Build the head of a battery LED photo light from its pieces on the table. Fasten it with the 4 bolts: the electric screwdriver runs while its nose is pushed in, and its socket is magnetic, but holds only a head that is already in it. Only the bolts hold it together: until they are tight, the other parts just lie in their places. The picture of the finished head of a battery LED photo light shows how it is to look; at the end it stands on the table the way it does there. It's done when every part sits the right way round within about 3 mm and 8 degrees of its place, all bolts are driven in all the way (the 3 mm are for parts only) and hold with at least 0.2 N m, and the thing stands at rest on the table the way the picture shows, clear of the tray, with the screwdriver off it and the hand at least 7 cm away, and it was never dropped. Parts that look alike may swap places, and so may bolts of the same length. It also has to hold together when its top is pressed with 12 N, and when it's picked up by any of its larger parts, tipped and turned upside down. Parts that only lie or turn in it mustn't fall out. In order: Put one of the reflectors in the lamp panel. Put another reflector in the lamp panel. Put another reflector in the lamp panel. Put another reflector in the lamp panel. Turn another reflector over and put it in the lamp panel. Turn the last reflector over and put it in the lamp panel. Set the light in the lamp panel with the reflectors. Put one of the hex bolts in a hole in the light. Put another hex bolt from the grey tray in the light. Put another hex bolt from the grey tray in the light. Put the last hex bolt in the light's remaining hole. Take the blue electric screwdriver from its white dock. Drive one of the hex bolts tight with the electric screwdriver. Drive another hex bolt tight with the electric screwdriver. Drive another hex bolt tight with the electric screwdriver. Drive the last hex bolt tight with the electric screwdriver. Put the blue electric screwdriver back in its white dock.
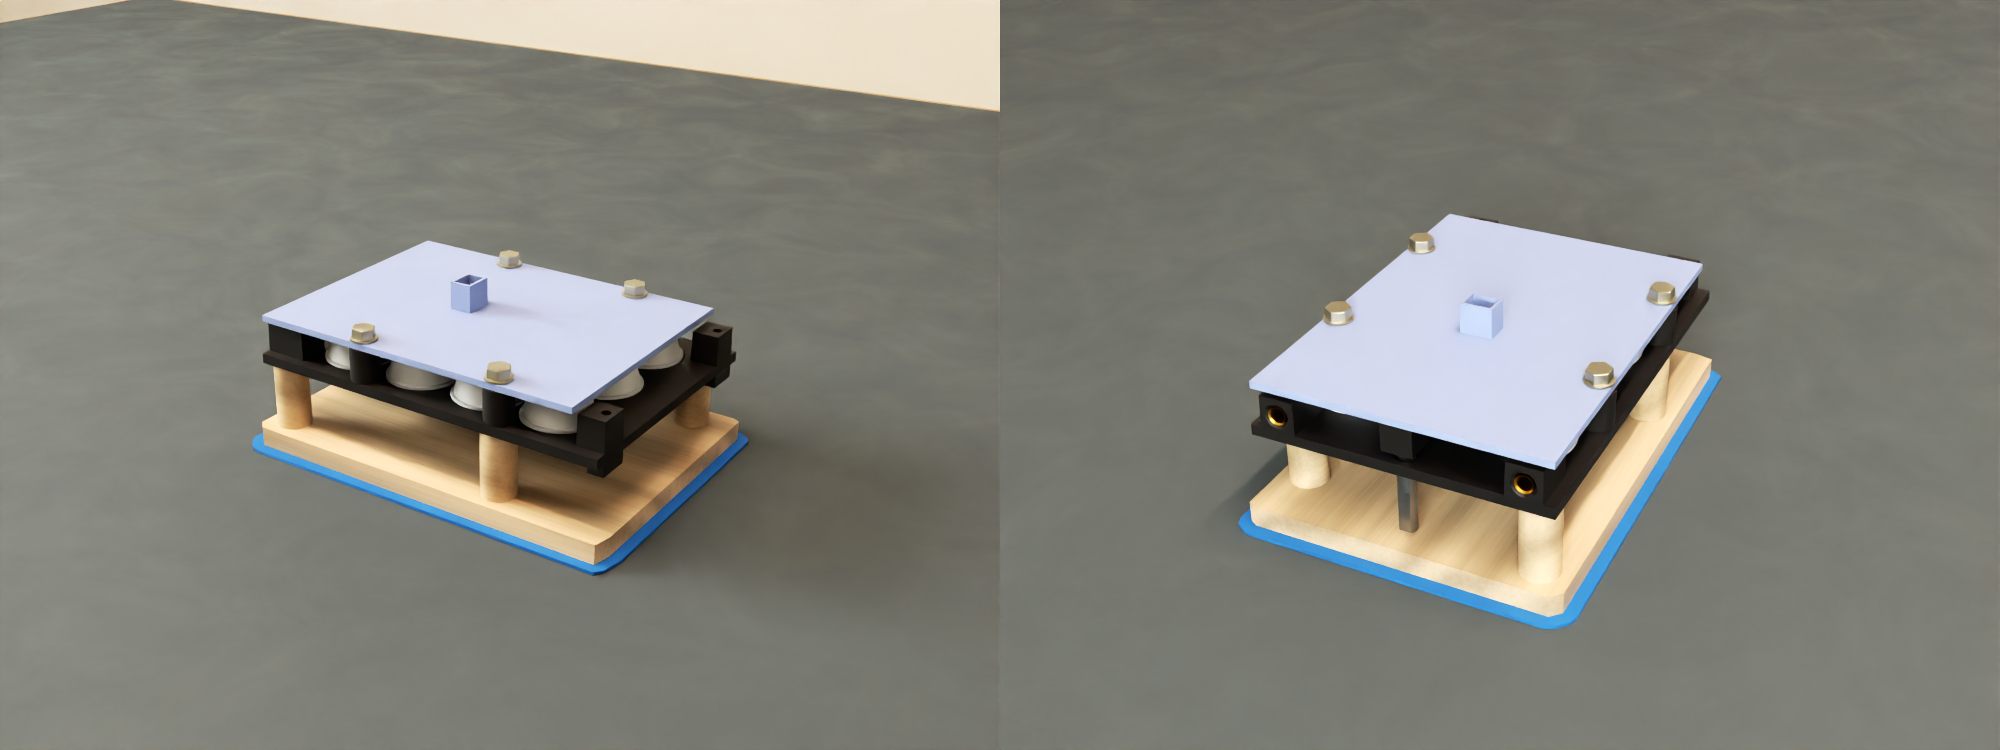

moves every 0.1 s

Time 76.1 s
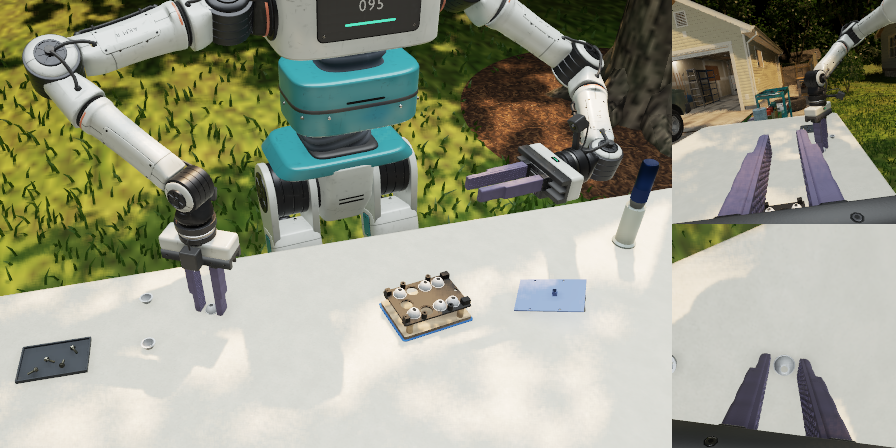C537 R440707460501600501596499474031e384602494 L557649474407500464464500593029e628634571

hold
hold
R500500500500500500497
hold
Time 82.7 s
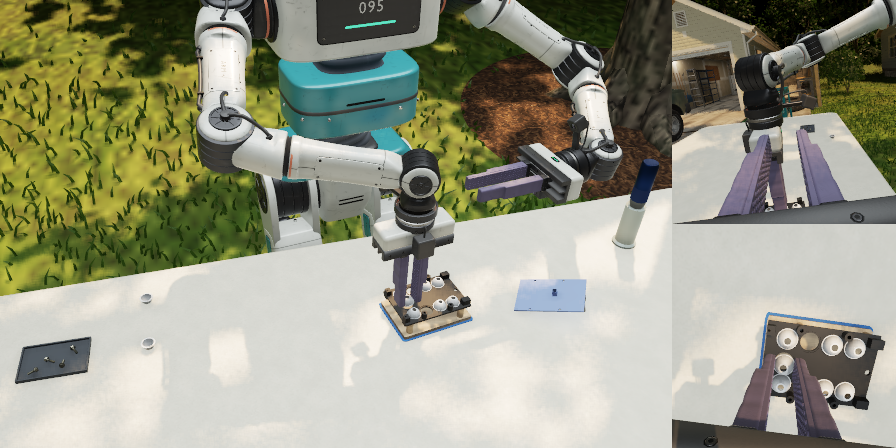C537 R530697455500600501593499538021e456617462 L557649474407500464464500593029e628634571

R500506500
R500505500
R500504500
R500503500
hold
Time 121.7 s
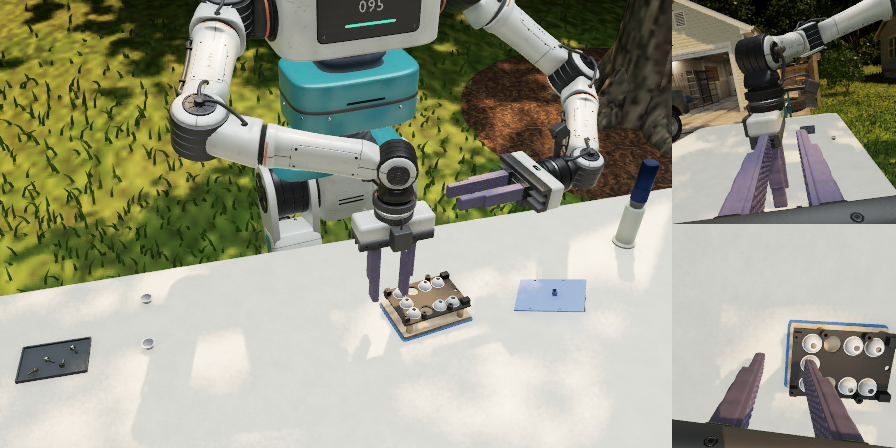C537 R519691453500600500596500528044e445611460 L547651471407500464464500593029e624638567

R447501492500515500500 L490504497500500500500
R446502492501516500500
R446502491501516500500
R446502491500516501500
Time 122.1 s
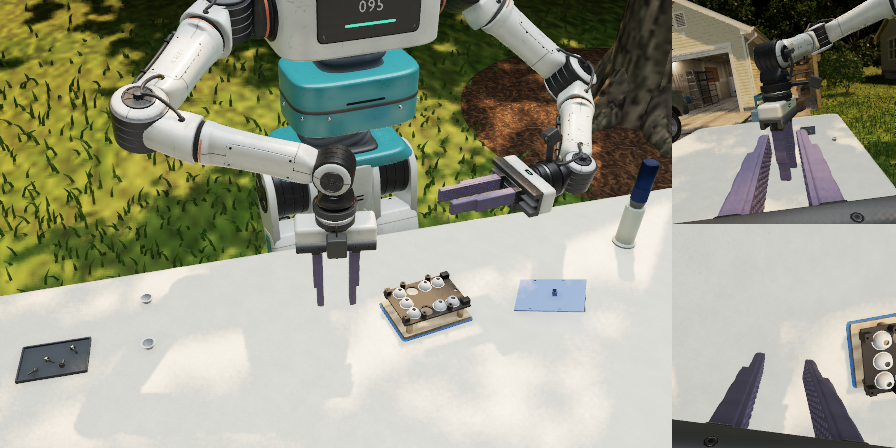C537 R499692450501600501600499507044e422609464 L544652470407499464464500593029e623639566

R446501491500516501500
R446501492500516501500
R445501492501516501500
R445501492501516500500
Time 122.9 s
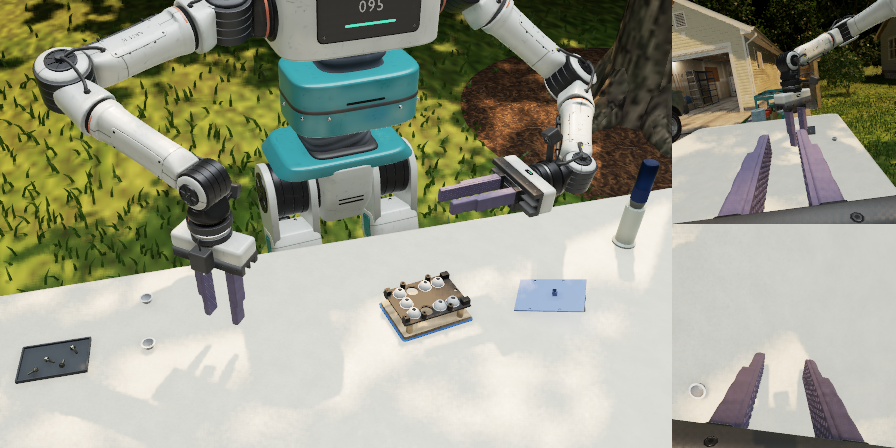C537 R448693442501600501590500456044e390603485 L545652470407500464464500593029e623639566

R446501491500516500500
R447501491500516501500
R452504492500514501500
R459509493500512500500
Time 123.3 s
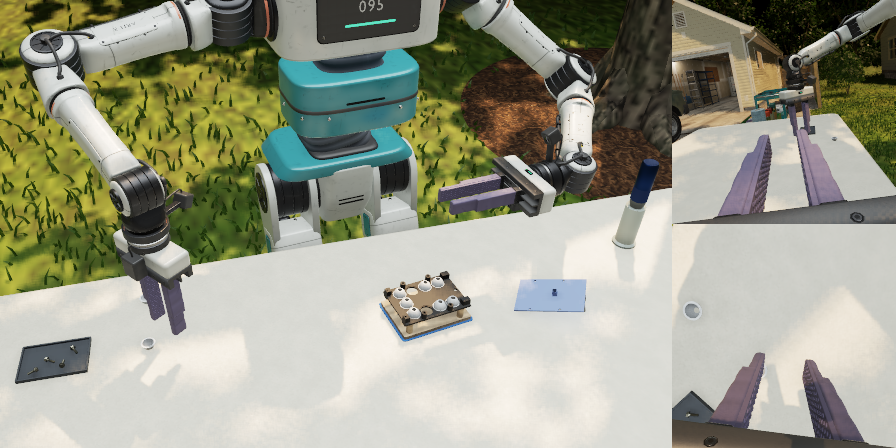C537 R425694438501600501577500436044e383600495 L545652470407500464464500593029e623639566

R471514496500509500500
R483518497499505501500
R493517499
R498512500
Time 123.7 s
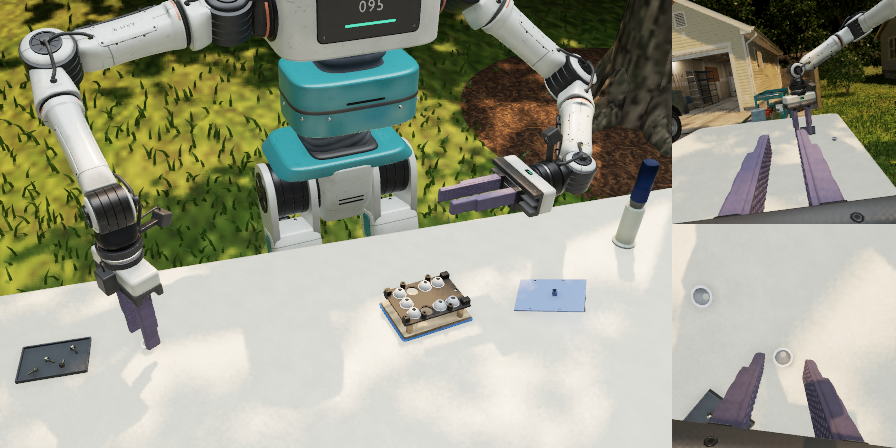C537 R416701436500600500571500429044e382600496 L545652470407500464464500593029e623639566

R500506500500500500500
hold
hold
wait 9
R500501500500500500487
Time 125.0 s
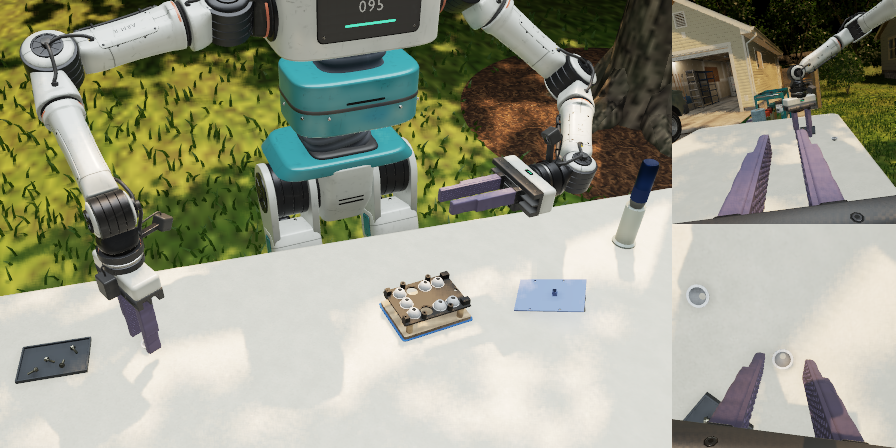C537 R416702436500600500571500429044e383601495 L545652470407500464464500593029e623639566

R500502502
R501504503
R501505503500501500500
R500506502
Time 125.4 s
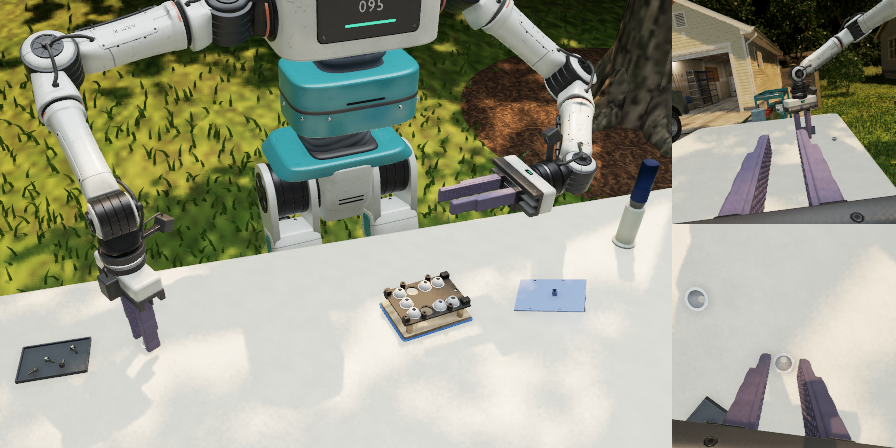C537 R416704437501600500570500429031e383601495 L545652470407500464464500593029e623639566

R500505501
R500504500
hold
hold
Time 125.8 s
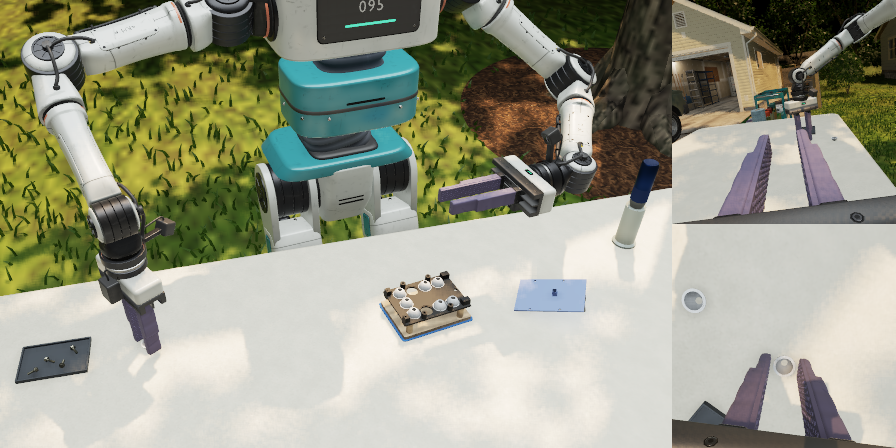C537 R416705437501600500570500429031e383602495 L545652470407500464464500593029e623639566

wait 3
R500500500500500500497
hold
hold
R500500500500500500497
hold
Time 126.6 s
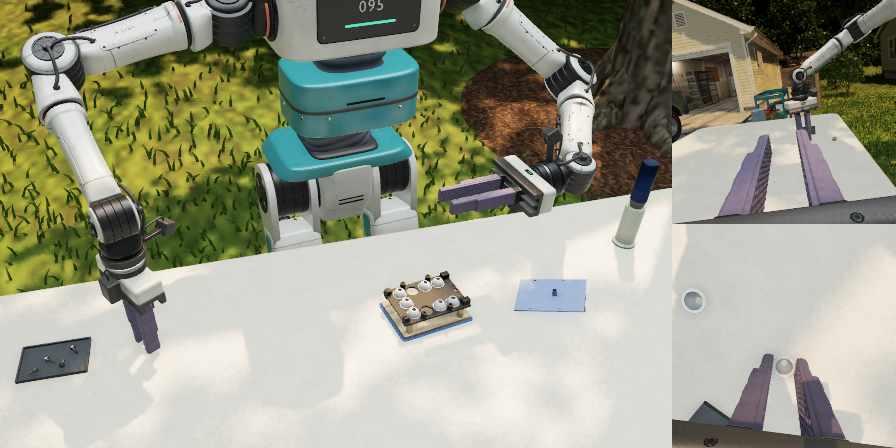C537 R416705437501600500570500429025e383602495 L545652470407500464464500593029e623639566

R500500500500500500497
hold
R500500500500500500497
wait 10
R500498500
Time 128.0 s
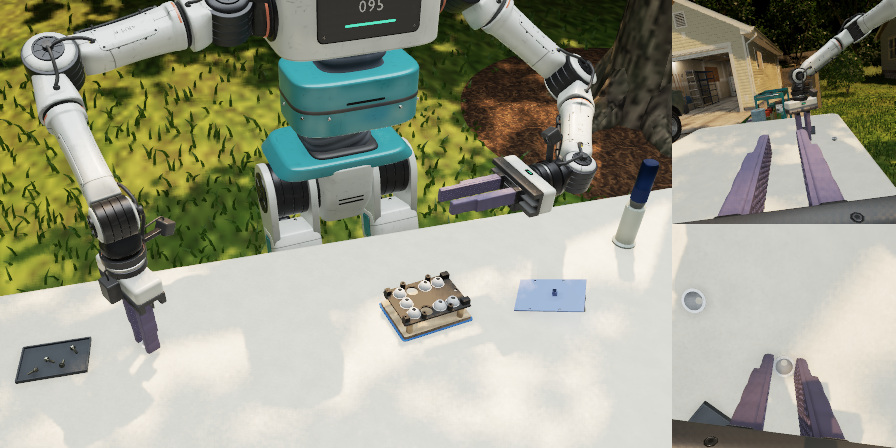C537 R416705437501600500570500429024e383602495 L545652470407500464464500593029e623639566

R500495500
R503489501501500499500
R508484502501501497500
R518481504502502494500
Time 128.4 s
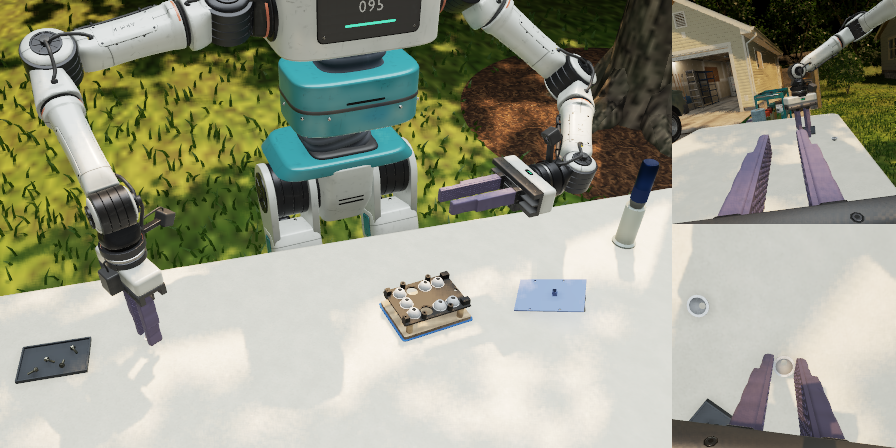C537 R419700438504600501569498428024e382600496 L545652470407500464464500593029e623639566

R530479507504503490500
R540480510506503487500
R547482512507504484500
R551483513508505483500
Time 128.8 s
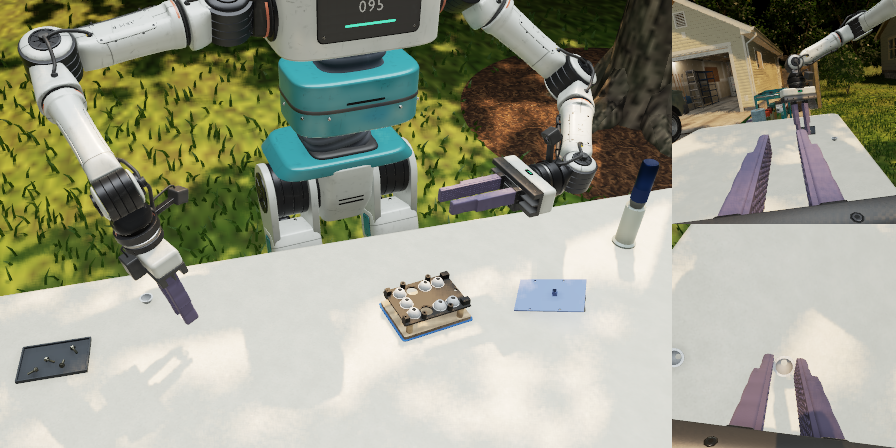C537 R437691443525597509564491424024e382600496 L545652470407500464464500593029e623639566

R552483513509505482500
R553482513509504482500
R552482512508504483500
R552482511509504483500
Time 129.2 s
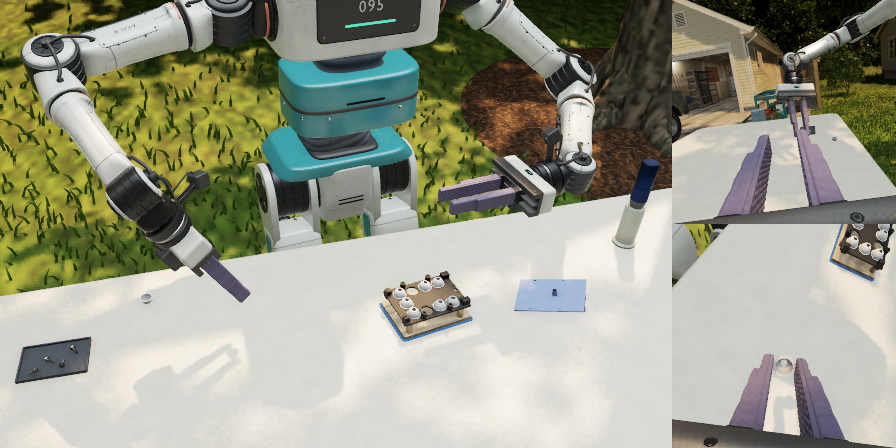C537 R460683448549585519556486418024e384601493 L545652470407500464464500593029e623639566

R552482512510504483500
R552481512510504483500
R552480513509504483500
R551480513510504483500e509507490
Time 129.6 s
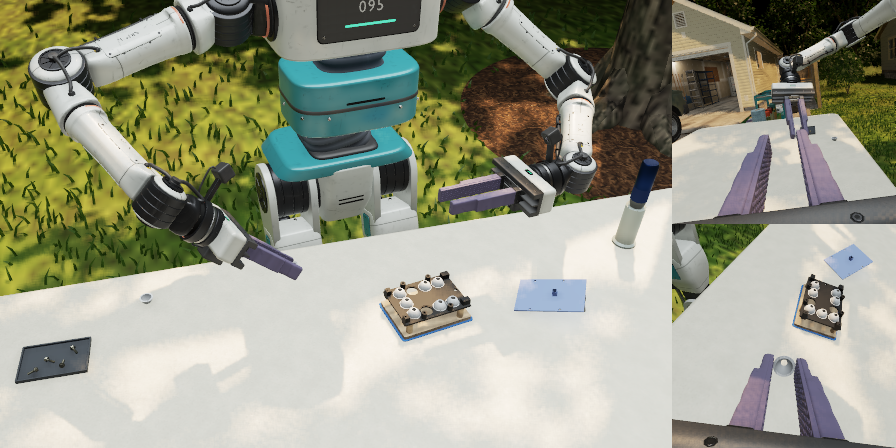C537 R483675454570567527547486413024e387605489 L545652470407500464464500593029e623639566

R551480513510504483500
R551480512510503483500
R550480513510502484500
R549479512511502484500
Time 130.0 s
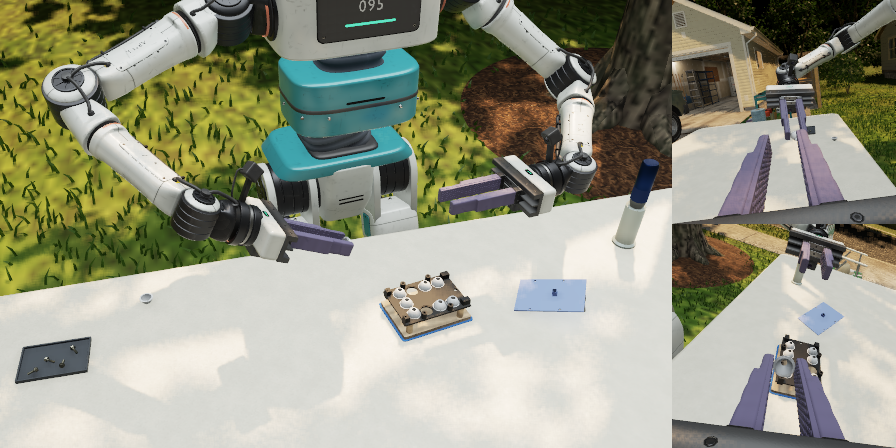C537 R505666459584543533540489409024e393611484 L545653470407500464464500593029e623639566

R549478511511502483500
R549478510511502484500
R549478510511502484500e523524490
R546480510510502485500
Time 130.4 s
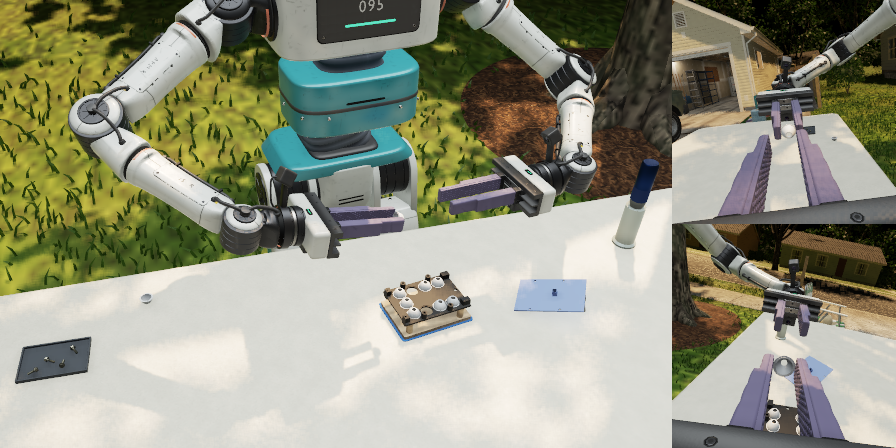C537 R527656464592515535536496407024e403621479 L545653470407500464464500593029e623639566

R540482509509501487500
R529486507507501490500
R519491505505501493500
R510496502502500496500
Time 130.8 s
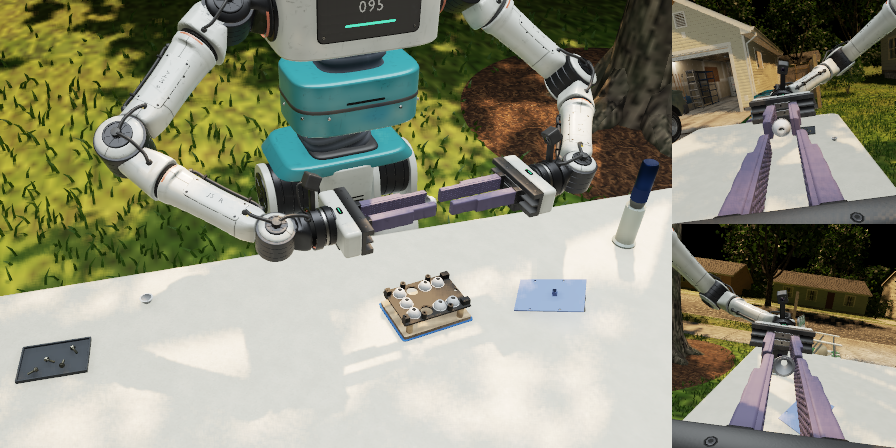C537 R538651467594499535535500406024e411630478 L545652470407500464464500593029e623639566

hold
hold
R500500501500501500500
hold
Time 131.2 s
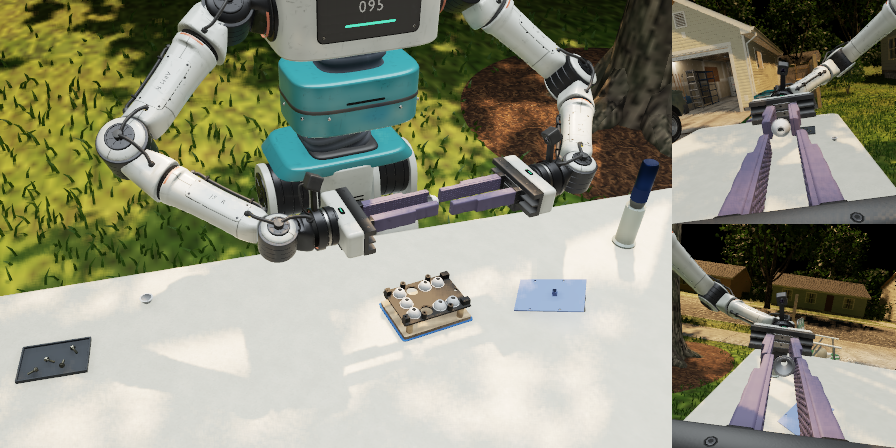C537 R539651467594499535535500406024e412631478 L545652470407500464464500593029e623639566

R500500500500500500500
hold
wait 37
L499500499
L498500499
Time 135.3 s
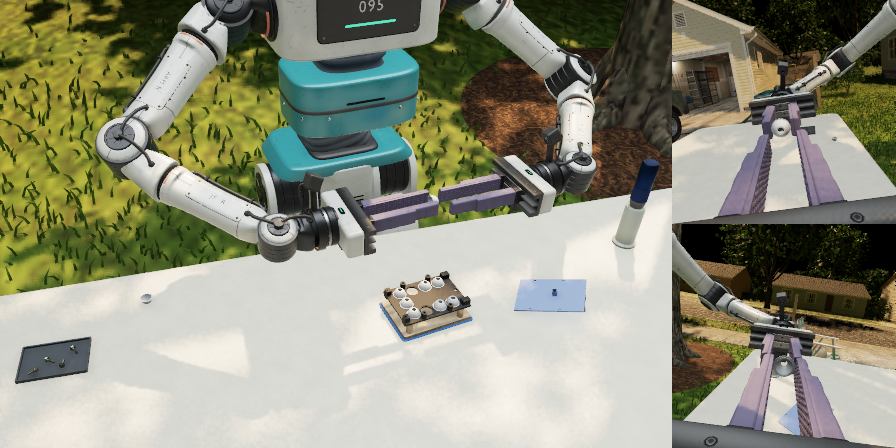C537 R539651467594499535535500406024e412631478 L544652470407500464464500593029e623640566

L497499498500500499500
L497499498
L496499498500500499500
L496499498500500498500
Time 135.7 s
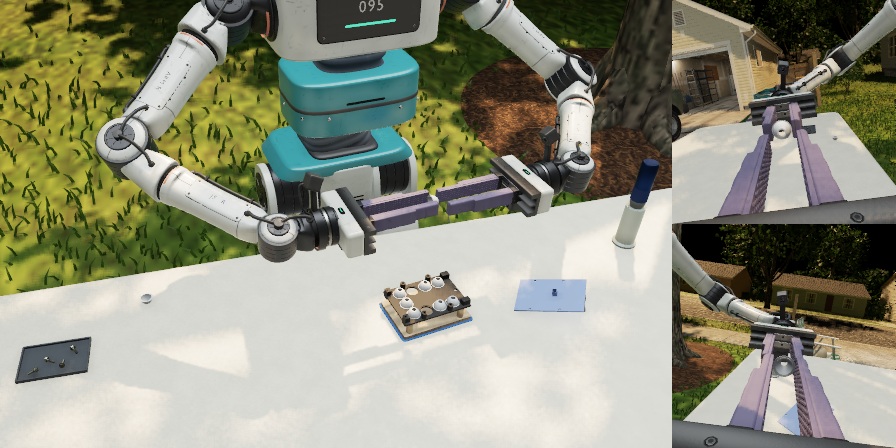C537 R539651467594499535535500406024e412631478 L543652469407501464464500593029e623639565

L496499497
L496500497
L496500498
L496500499
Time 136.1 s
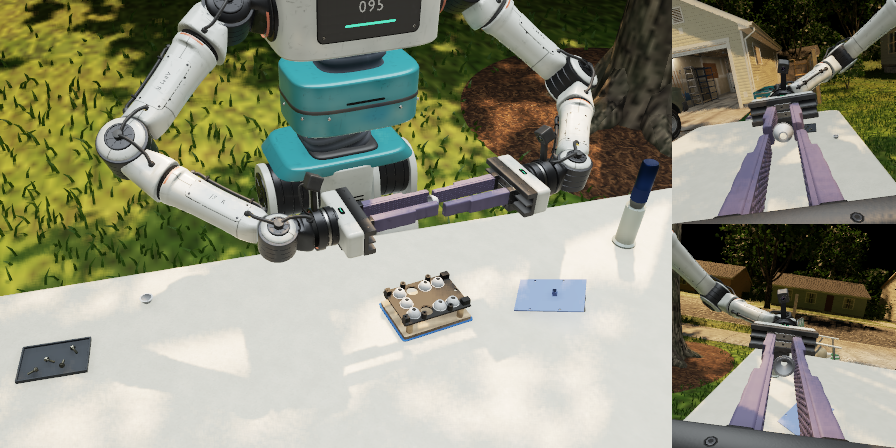C537 R539651467594499535535500406024e412631478 L541652468407502464464501593029e623639564

L496500499
L496500498
L496500498499500499500
L496500499
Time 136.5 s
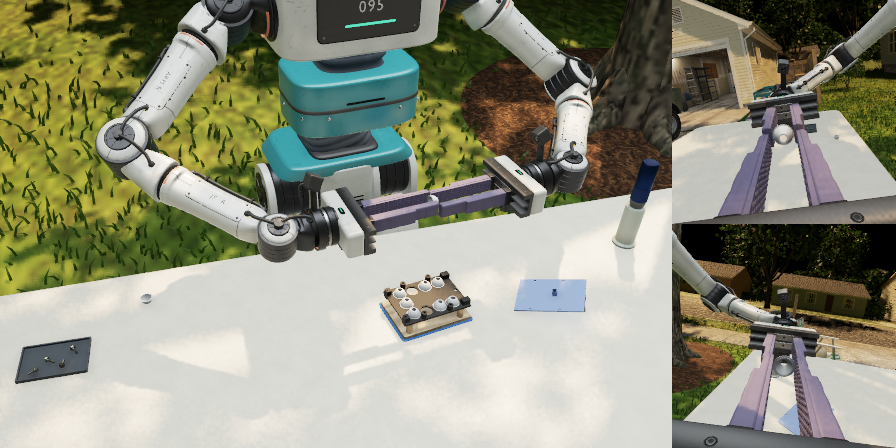C537 R539651467594499535535500406024e412631478 L539652467407502464464501593029e622640563

L497500499500500500500
L498500499
hold
L499500500
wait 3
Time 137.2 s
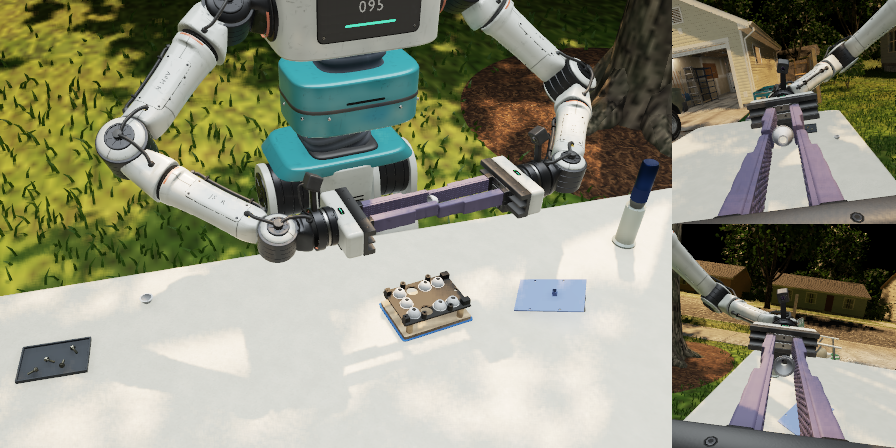C537 R539651467594499535535500406024e412631478 L538652467407502464464501593029e622640562

Le488516504
L499500500500500500497
hold
hold
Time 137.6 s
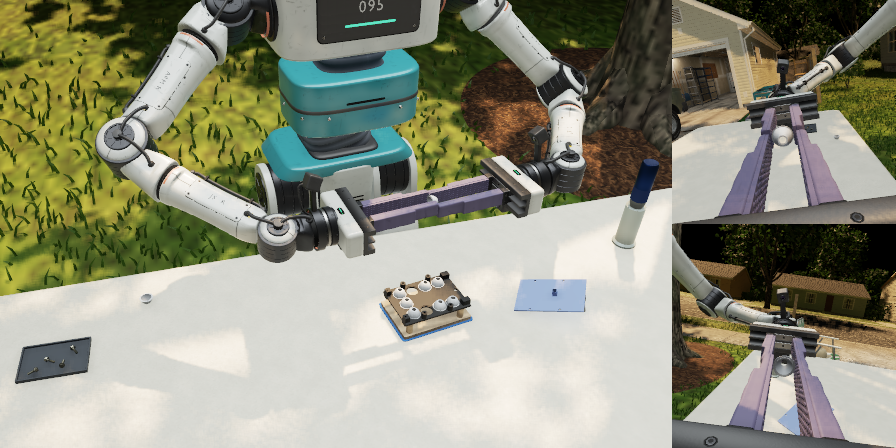C537 R539651467594499535535500406024e412631478 L538652467407502465465501593026e619644564

L500500499500500500497
hold
L499500499500500500497
L499500500
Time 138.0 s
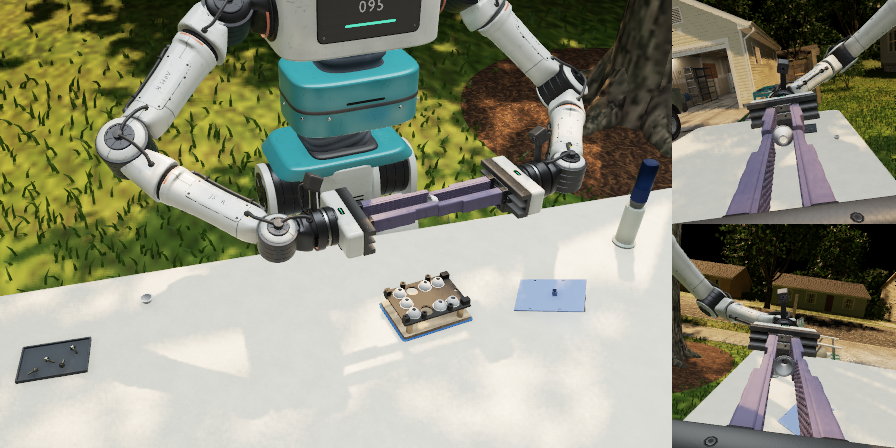C537 R539651467594499535535500406024e412631478 L539652467407502465465501594021e619644563

L499500500500500500497
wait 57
R500500500500500500510
hold
hold
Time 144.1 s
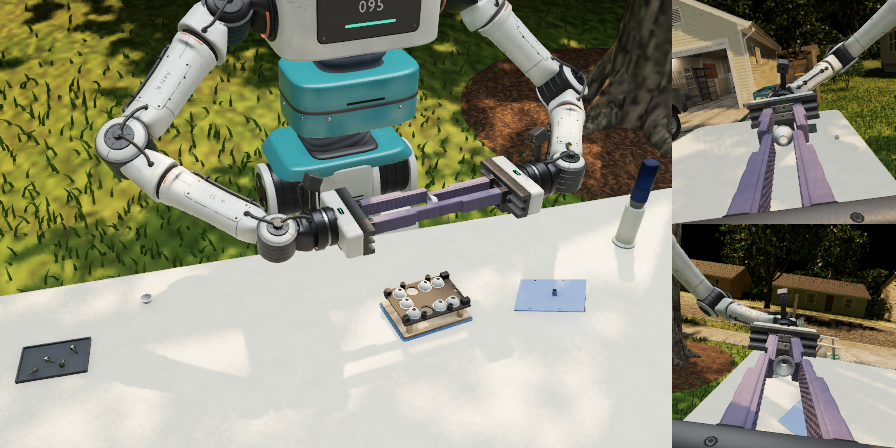C537 R538651467594499535535500406034e412631478 L538652467407502465465501593021e619644563

hold
L500500500
R498500499 L501500500
R493500498 L503500501500500499500
R483502495499500501500 L506502498502500496500
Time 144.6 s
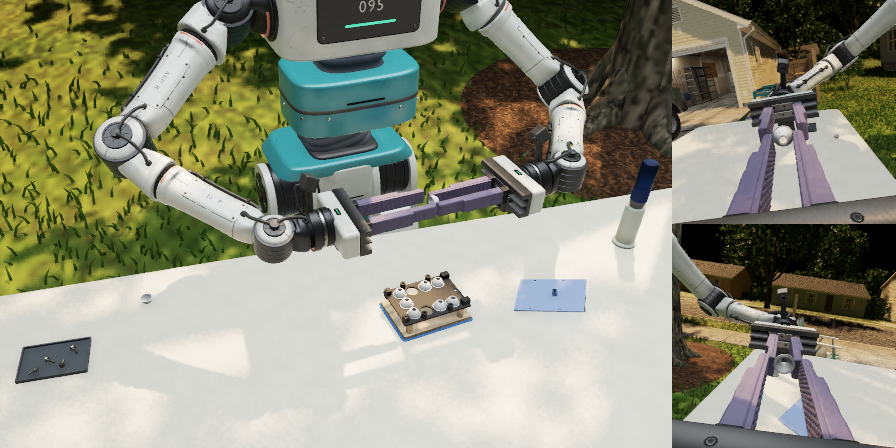C537 R536651466594499535535500406034e411631478 L539652467407503465465501594021e619644564

R474505492498499503510 L507503494503500492500
R466511489496499506500 L506507487506500486500
R459516488494499509500e479479504 L504510481508500480500
R454521488492498512500 L504512476510500476500
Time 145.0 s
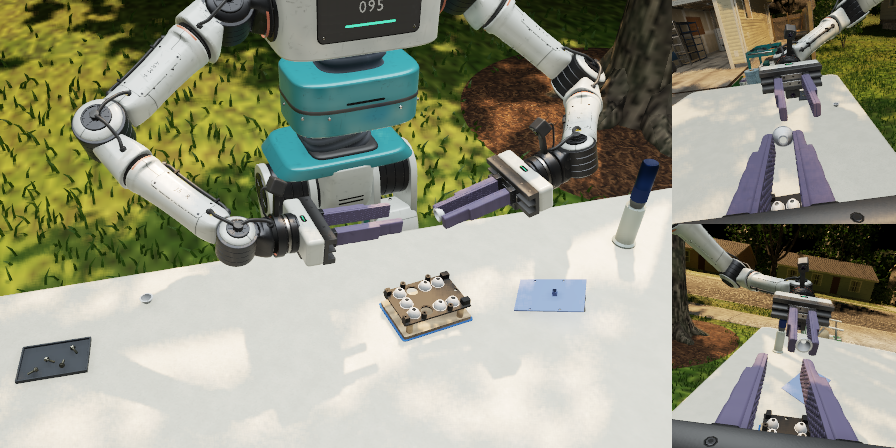C537 R520656461593512536537497407044e403624480 L541656461410529467465501594021e624636557

R451524487490497513500 L505514474511500474500
R450526487490497514500 L504515477511499472500
R450525487490497515500 L503517483511499472497
R450524488490496515500 L499521493511499472500
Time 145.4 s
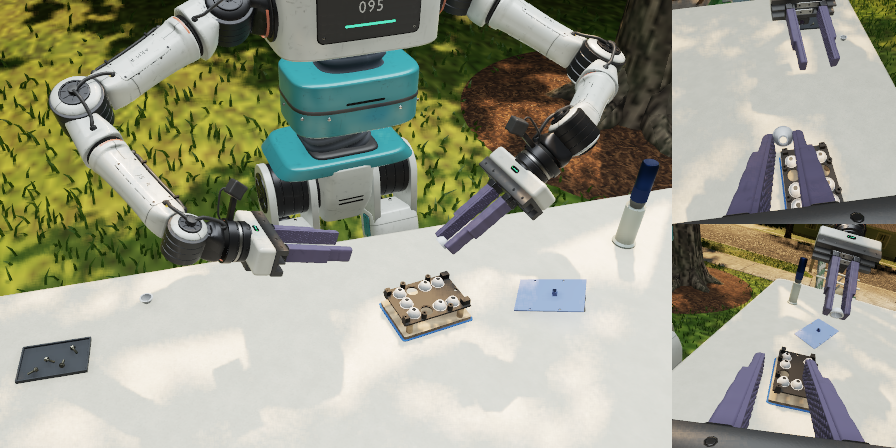C537 R498667456586537536542491410044e395616484 L542663452430567475465499594021e623620539

R451524490490496515500 L495525503511499472500
R451523496491495514500 L491527512510499472500
R450520504493493513500 L490528518510499473500
R450517513495491512500 L490528519510499473500
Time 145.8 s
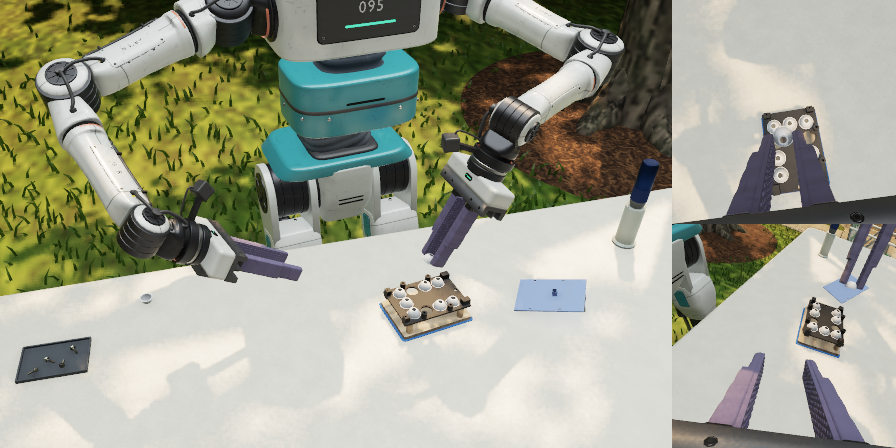C537 R476677455573557537552489415044e389610488 L539675458464592487463499593021e615610524

R451515521497490510500 L490528519510499473500
R451514525498490510500 L491527516509499476500
R451514526498490511500 L493526513507499481500
R450514522495491513500 L496524509505499488500
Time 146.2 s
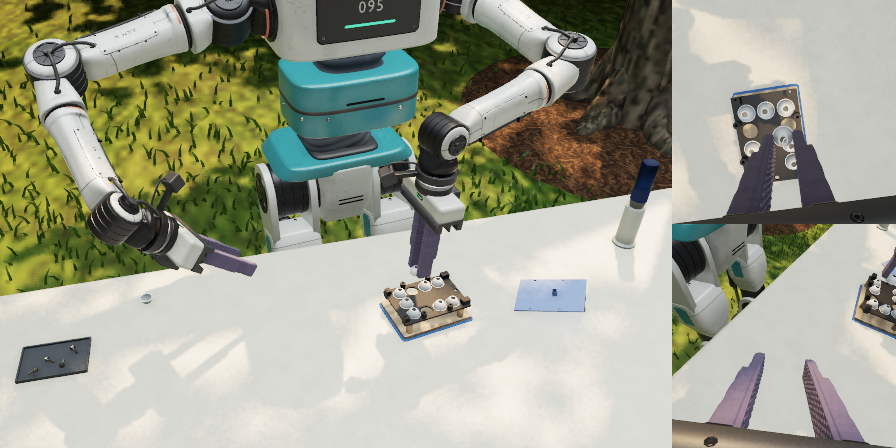C537 R455683466557570543565495424044e383604495 L535687464496600499462500593021e598607511

R449513516492493515500 L497522505503500493500
R447513507488495518500 L499516503
R446513500484497521500 L499510501
R445512496481499523500 L500505500
